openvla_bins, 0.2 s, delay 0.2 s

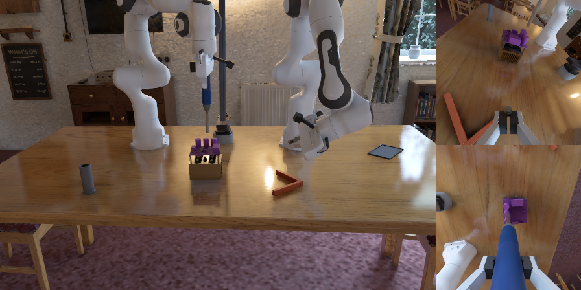R -44 -226 1327, 4 94 34, -11 34 -93, 32. L 266 -5 1294, -84 38 40, 9 -63 77, 3. Camera 585, -4 -94 -34

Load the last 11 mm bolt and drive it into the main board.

160 131 119 128 128 128 0 95 128 142 114 129 148 1
